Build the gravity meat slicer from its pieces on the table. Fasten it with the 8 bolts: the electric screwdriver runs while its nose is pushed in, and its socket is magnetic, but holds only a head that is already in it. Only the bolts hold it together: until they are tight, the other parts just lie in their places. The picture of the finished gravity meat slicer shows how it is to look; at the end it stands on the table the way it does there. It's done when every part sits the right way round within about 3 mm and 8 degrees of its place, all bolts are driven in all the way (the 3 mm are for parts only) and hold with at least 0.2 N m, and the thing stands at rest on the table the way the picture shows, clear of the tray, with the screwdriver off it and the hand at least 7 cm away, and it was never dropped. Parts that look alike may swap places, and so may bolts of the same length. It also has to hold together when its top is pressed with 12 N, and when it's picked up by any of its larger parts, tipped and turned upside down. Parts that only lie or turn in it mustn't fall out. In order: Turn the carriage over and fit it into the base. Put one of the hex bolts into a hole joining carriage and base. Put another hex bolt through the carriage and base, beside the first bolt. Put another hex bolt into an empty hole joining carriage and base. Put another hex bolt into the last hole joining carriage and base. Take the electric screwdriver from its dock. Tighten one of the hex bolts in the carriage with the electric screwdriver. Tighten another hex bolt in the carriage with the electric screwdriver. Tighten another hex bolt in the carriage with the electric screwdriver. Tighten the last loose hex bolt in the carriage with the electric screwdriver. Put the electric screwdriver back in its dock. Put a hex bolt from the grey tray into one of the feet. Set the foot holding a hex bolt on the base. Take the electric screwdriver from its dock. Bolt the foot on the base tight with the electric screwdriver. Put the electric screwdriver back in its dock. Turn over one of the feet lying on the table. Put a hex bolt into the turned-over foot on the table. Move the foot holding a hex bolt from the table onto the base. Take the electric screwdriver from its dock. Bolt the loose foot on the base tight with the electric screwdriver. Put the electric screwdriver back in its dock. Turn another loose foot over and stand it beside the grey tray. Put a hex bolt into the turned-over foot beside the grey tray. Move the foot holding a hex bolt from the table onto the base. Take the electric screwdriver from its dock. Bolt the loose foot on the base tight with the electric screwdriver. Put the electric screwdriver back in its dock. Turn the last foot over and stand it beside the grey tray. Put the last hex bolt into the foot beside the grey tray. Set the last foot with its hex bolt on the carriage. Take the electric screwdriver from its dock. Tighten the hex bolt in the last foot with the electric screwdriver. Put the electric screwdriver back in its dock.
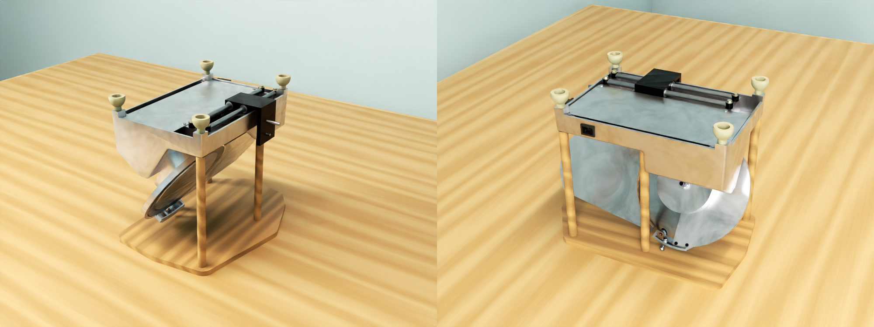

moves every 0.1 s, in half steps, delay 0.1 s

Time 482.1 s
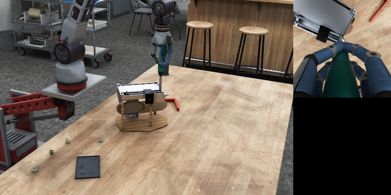C524 R520630639502600501576498565000t521497644i518507645m482503644r482492645e439539681

hold
hold
R500510500
hold
hold
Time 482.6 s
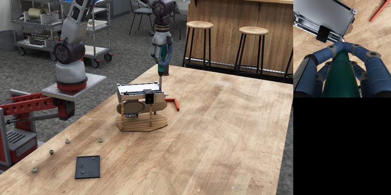C524 R520631639502600501576498565000t521497644i518507645m482503644r482492645e439539681

R500510500
hold
R500510500
hold
hold
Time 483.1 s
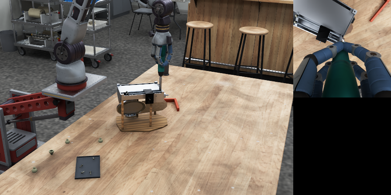C524 R520631639502600501576498565000t521497644i518507645m482503644r482492645e439539681

R500510500
hold
hold
hold
hold
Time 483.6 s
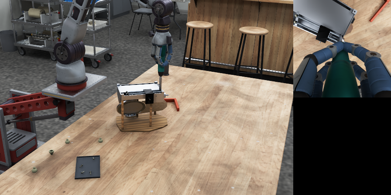C524 R520631640502600501576498565000t521497644i518507645m482503644r482492645e439539681

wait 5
R500508500
R500506500
R500502500
R500498500
R500496500
R500496500
R500494500
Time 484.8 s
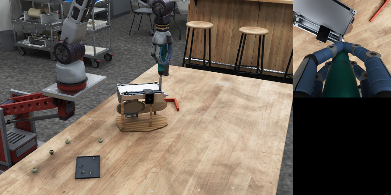C524 R520630640502600501576498565000t521497644i518507645m482503644r482492645e439539681

R500492500
hold
hold
R500492500
hold
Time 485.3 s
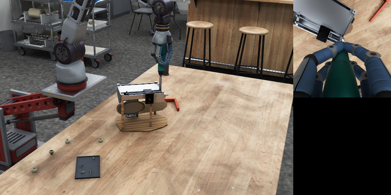C524 R520630639502600501576498565000t521497644i518507645m482503644r482492645e439539681

hold
hold
hold
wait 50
R500496500
R500494500
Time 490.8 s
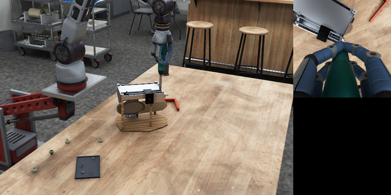C524 R520629639502600501576498565000t521497644i518507645m482503644r482492645e439539681

R500490500
R500486500
R500482502
R506478506
R513476515500502500500
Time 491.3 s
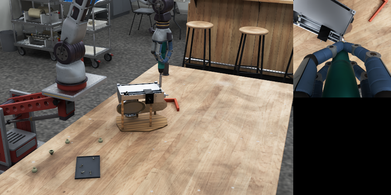C524 R520626640502600501576498565000t521497644i518507645m482503644r482492645e438539682

R522478530
R530482547500504500500
R543484562500504500500
R550486574500506500500
R556490581500506500500
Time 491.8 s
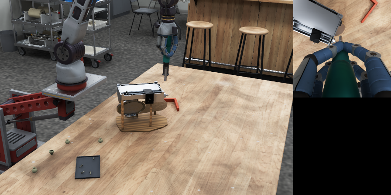C524 R528622650502600500577498563000t521497644i518507645m482503644r482492645e440539684

R557492585500506500500
R560494583500506500500
R560492583502506498500
R562490581502506498500
R561488585500506500500
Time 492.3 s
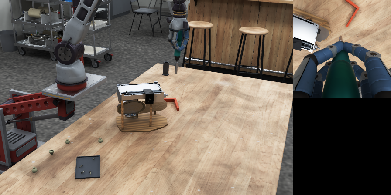C524 R542620672502600500581498559000t521497644i518507645m482503644r482492645e449542690

R559488589500506500500
R551488594500506500500
R543490594502508500500
R535494595500508500500
R524496596500506500500
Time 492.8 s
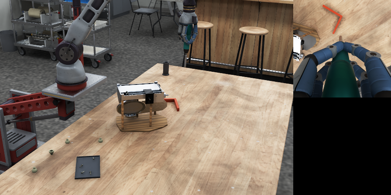C524 R555618695501600500584499554000t521497644i518507645m482503644r482492645e459548698

R516496602500506500500
R512500601502506500500
R510500601502506500500
R510498601500506500500
R512498603500506500500
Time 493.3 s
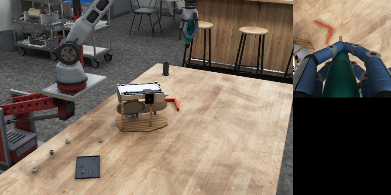C524 R559618720501600500587499549000t521497644i518507645m482503644r482492645e464551708

R512496603500506498500
R510496603502506500500
R508496601502506500500
R506500601500506500500
R502504600500506500500
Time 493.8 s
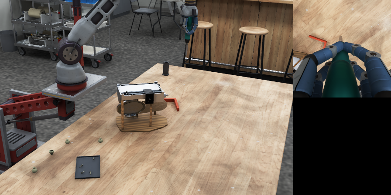C524 R562618746501600500590499544000t521497644i518507645m482503644r482492645e469557719

R500512602500506500500
R492520600502506500500
R484524597502506500500
R475530592500508500500
R469534590500508500500
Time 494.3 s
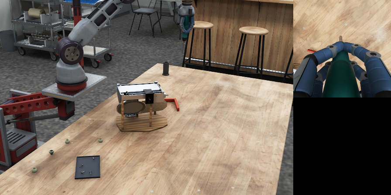C524 R560622771501600500592499539000t521497644i518507645m482503644r482492645e473564732

R465538586500506500500
R465540584502506500500
R463542583502506500500
R463542583500506500500
R463542585500506500500
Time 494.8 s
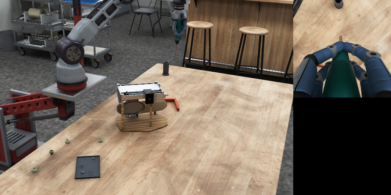C524 R551633793501600500594499534000t521497644i518507645m482503644r482492645e470567742

R465542586500506500500
R465540584500506500500
R468538578500506500500
R473532566502504500500
R478524552502504500500
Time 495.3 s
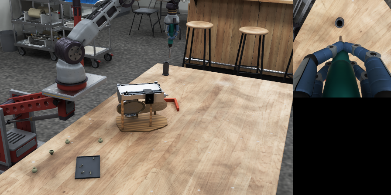C524 R541645815501600500596499528000t521497644i518507645m482503644r482492645e467574756

R485514537
R492508523
R497502510
hold
hold
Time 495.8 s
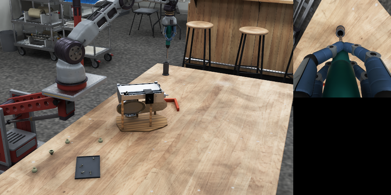C524 R539647821501600500596499527000t521497644i518507645m482503644r482492645e467577759

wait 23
R498500500
R498506502
R496516506
R493528509498500498500
R493538509
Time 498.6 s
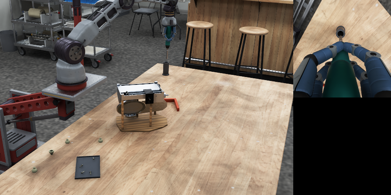C524 R539649821501600500596499527000t521497644i518507645m482503644r482492645e467577760

R496546506500500498500
R498554502
R498558500
R500560500
R500558498
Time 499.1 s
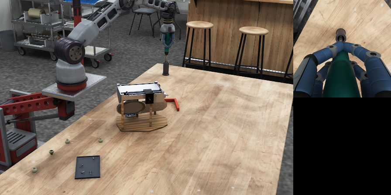C524 R538663822502600500596498527000t521497644i518507645m482503644r482492645e468579761

R500552500
R500542500
R500530500
R500516500
R500510500
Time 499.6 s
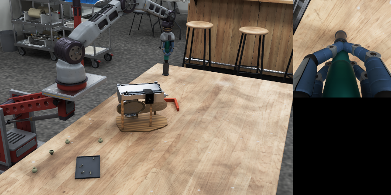C524 R538674822502600500596498527000t521497644i518507645m482503644r482492645e469582762

R500504500
R498502500
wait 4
R500500500500500500500
R500502500t498512492i500475484m500477485r500525484
Rt499493500i500497496m500501497r500503496
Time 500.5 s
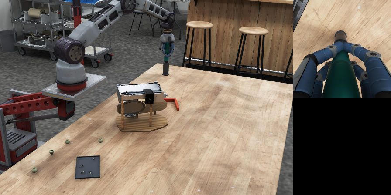C524 R538675822503600500596498527000t521497644i518507645m482503644r482492645e469583763

Rt498469504i500525502m500529503r500475502
Rt499463504i500534502m500539503r500466502
Rt498462502i500540501m500542502r500461501
Rt498482500i500522500m500523500r500477500
Rt499494499i500508499m500509499r500492499
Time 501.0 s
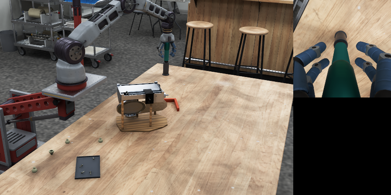C524 R538675822503600500596498527071t519456646i518543646m482543647r482457646e469583763

Rt499501500m500501500
Rt500502500m500499500r500502500
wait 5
Rt500495502i500505502m500505502r500495502
Rt500484502i500515502m500515502r500485502
Rt500478502i500522502m500525501r500477502
Rt500477499i500524499m500525499r500476499
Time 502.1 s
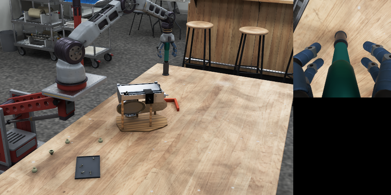C524 R538675822502600500596498527090t518447649i518553648m482552649r482448648e469583763

Ri500517498m500517498r500482498
Rt500490498r500491498
Rt500494498
Rt500497499
Rt500500499i500501500
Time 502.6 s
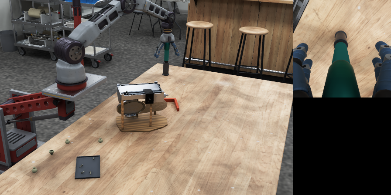C524 R538675822502600500596498527126t518425647i518573647m482573647r482426647e469583763

Rt500501500
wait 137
R500498500
R500490498
R500476498
R500458500
R500438502
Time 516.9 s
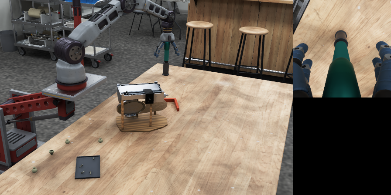C524 R538673822502600500596498527126t518426646i518574647m482574647r482426647e469582762

R502422500
R504416496500502500500
R507418491500504500500
R512430479500508500500t500504500i500496500m500497500r500503500
R523446462500512500500t500508500i500493500m500493500r500507500
